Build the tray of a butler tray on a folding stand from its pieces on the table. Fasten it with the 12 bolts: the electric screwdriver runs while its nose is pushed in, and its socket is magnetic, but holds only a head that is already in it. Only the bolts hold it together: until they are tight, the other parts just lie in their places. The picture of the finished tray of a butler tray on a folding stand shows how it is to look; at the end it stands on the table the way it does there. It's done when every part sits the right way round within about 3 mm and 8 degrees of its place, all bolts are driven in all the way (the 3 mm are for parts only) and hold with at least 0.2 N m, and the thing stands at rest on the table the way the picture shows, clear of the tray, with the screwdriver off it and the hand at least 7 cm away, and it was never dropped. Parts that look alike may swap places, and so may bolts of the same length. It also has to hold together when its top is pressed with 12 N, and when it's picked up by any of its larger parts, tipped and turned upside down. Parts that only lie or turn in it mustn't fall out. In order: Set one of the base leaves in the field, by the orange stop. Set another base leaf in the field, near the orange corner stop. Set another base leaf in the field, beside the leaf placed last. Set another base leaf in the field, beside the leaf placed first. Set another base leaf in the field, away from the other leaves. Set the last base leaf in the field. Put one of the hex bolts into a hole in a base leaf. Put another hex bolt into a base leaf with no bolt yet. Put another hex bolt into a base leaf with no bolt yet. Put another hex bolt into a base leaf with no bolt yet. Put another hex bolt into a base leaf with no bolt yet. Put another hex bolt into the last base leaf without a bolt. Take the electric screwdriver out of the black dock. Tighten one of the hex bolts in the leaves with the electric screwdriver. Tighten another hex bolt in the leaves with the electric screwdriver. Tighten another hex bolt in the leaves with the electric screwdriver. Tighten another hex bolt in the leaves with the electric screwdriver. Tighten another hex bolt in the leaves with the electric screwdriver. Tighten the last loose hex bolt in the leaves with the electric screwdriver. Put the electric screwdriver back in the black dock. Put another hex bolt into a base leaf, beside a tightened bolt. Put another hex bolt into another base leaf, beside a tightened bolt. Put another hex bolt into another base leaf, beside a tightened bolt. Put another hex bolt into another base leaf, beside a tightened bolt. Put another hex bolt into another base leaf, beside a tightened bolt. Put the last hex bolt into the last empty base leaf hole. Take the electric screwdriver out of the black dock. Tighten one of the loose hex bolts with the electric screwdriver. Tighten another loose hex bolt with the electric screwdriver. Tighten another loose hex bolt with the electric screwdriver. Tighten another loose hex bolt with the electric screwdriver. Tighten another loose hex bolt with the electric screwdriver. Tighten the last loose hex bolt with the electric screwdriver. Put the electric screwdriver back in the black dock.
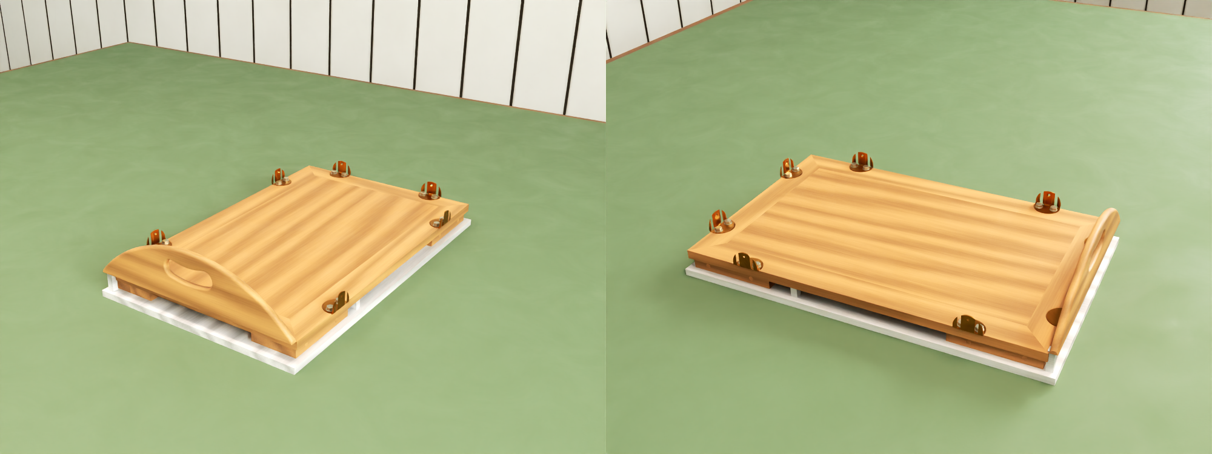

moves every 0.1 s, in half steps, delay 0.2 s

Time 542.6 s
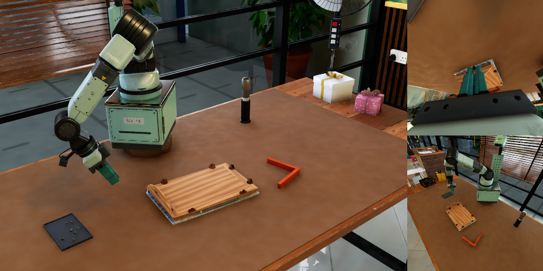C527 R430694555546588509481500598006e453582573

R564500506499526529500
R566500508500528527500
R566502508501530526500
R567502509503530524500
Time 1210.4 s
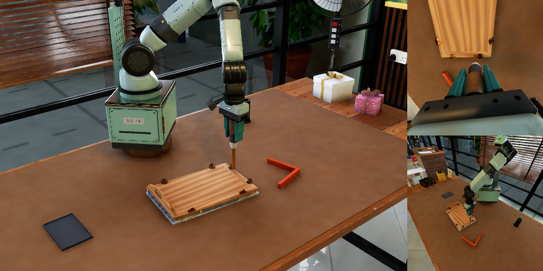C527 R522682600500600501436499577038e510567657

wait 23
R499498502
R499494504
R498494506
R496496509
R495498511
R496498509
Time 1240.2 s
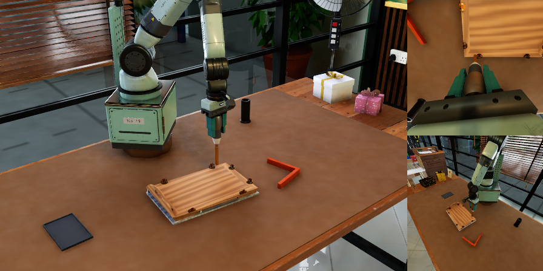C527 R508682608500600500424500435038e494552645

R491498499
R491500499
hold
R499500502
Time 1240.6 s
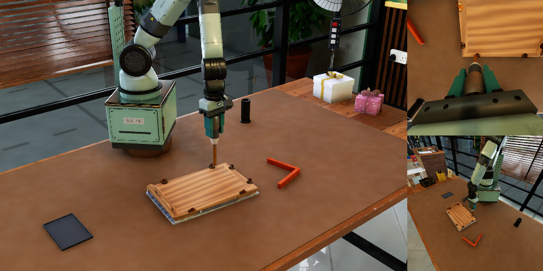C527 R506682607500600500424500435038e493551644

hold
hold
hold
hold
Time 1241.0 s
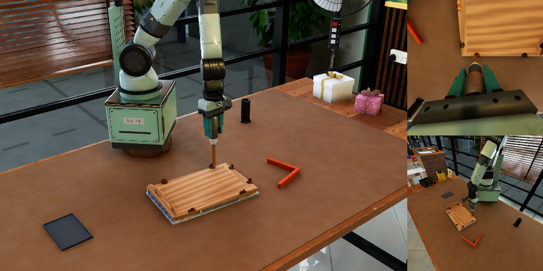C527 R505682607500600500424500435038e493552644

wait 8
R499502502
R499504502
R500506500
R500506500
R500508500
R500506500
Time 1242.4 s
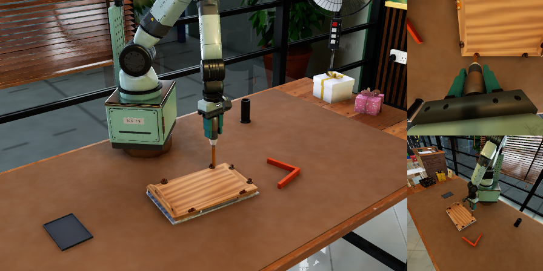C527 R505683608499600500424500435038e494552643

R500508500
hold
R500502500
R500502500
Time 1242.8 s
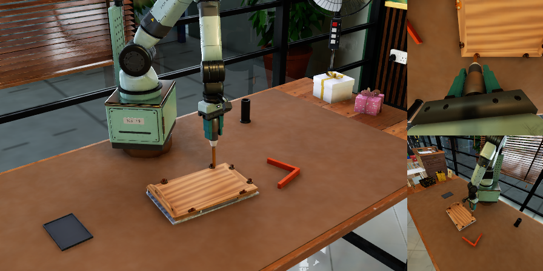C527 R505684608500600500424500435038e494553643

R500506500
hold
hold
hold
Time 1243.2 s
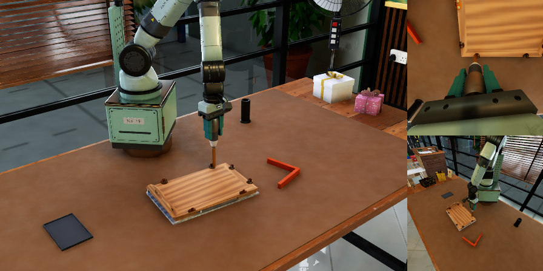C527 R505684607500600500424500435038e494553643

hold
hold
hold
R500504500
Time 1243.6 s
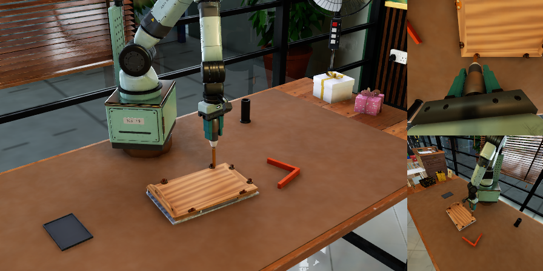C527 R505684607499600500424500435038e495553643

R500506500
hold
hold
hold
